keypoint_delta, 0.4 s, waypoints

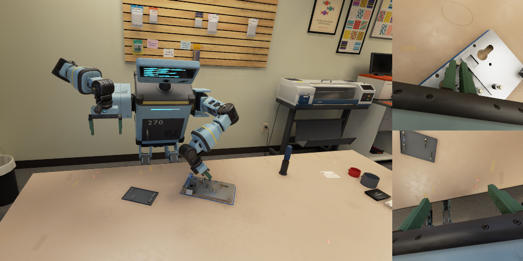R -385 440 981, 0 100 0, -96 0 -27, 110. L 117 679 1031, 58 78 26, 43 -2 -90, 8. Base. Camera 731, 3 38 92, 100 -7 0

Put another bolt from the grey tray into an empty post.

R500500500 L500504500498500505502500497 B500500500
